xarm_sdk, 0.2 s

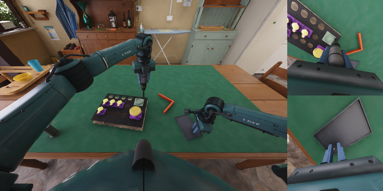R 366 -292 23, -1 0 -100, 99 -13 0, 14. L 572 -1 210, 0 0 -100, 26 -97 0, 35. Base. Head 0 44. Camera 112 0 539, 72 0 -70, 0 -100 0
right.set_servo_cartesian([366.1, -292.0, 22.9, -179.7, 0.2, 82.4])
right.set_gripper_position(111)
left.set_servo_cartesian([572.1, -0.5, 209.7, -179.9, -0.3, 15.0])
left.set_gripper_position(273)
base.move(0.0, 0.0, 0.0)
head.move(0.0, 44.1)

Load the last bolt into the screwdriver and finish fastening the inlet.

right.set_servo_cartesian([372.0, -281.9, 21.6, -179.7, 0.2, 80.0])
right.set_gripper_position(0)
left.set_servo_cartesian([572.0, -0.5, 210.8, -179.9, -0.3, 15.0])
left.set_gripper_position(197)
